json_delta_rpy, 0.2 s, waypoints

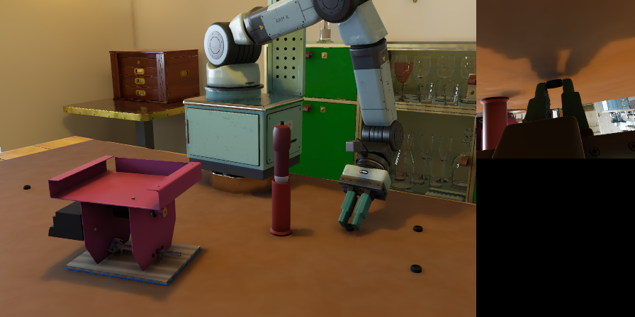R 161 380 24, 72 -2 -69, 3 100 0, 18. Camera 1062 734 417, -79 -56 -26, -57 82 -2

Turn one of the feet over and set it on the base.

{"arm": {"position": {"x": 3.6, "y": -0.4, "z": 1.9}, "rotation": {"roll": 0.7, "pitch": 13.9, "yaw": 0.1}, "grip": 0.13}}
